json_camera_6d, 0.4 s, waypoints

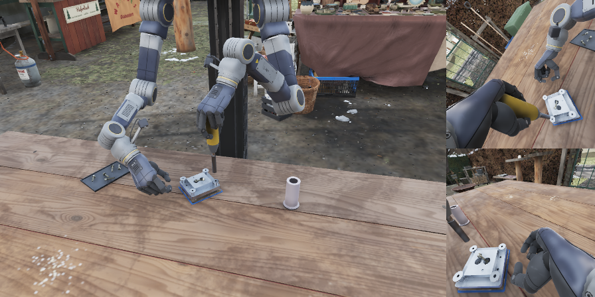R -161 115 965, 68 51 53, 25 51 -82, 11, tips 18 28 106, 17 65 108, 6 44 74, -10 40 66, -22 39 59. L -29 -47 898, 9 87 49, 71 -40 58, 23, tips 16 -27 125, 23 -66 125, 6 -64 123, -11 -43 56, -21 -42 51. Base. Camera 662, -4 -84 -54
{"right": {"position": [-0.161, 0.115, 0.965], "rotation": [0.692, -0.689, -0.214, 0.255, 0.511, -0.821], "gripper": 0.011, "thumb": [0.018, 0.028, 0.106], "index": [0.017, 0.065, 0.108], "middle": [0.006, 0.044, 0.074], "ring": [-0.010, 0.040, 0.066], "little": [-0.022, 0.039, 0.059]}, "left": {"position": [-0.029, -0.047, 0.898], "rotation": [-0.704, -0.298, 0.644, 0.705, -0.403, 0.584], "gripper": 0.023, "thumb": [0.016, -0.027, 0.125], "index": [0.023, -0.066, 0.125], "middle": [0.006, -0.064, 0.123], "ring": [-0.011, -0.043, 0.056], "little": [-0.021, -0.042, 0.051]}, "base": [0.000, 0.000, 0.000]}

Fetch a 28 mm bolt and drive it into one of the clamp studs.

{"right": {"position": [-0.161, 0.114, 0.965], "rotation": [0.693, -0.689, -0.214, 0.255, 0.511, -0.821], "gripper": 0.011, "thumb": [0.018, 0.029, 0.106], "index": [0.017, 0.065, 0.108], "middle": [0.006, 0.043, 0.074], "ring": [-0.010, 0.040, 0.066], "little": [-0.022, 0.039, 0.059]}, "left": {"position": [-0.029, -0.048, 0.897], "rotation": [-0.704, -0.299, 0.644, 0.705, -0.403, 0.584], "gripper": 0.008, "thumb": [0.017, -0.054, 0.115], "index": [0.021, -0.052, 0.120], "middle": [0.006, -0.051, 0.116], "ring": [-0.011, -0.043, 0.056], "little": [-0.021, -0.042, 0.051]}, "base": [0.000, 0.000, 0.000]}
